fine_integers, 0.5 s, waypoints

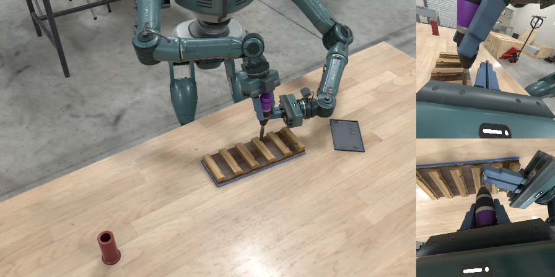R 530 39 147, 37 16 -91, -40 92 0, 36. L 485 41 101, -8 -99 -8, -100 8 0, 2. Base. Camera 1403 -338 949, -70 16 -70, 22 98 1
53050,3899,14721,-5564,26742,1162,3622,48538,4125,10141,12026,-13080,11141,238,0,0,0

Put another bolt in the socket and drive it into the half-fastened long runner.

53068,3980,16478,-5540,26691,1206,0,48201,874,9874,12055,-13070,11151,536,4,7,0
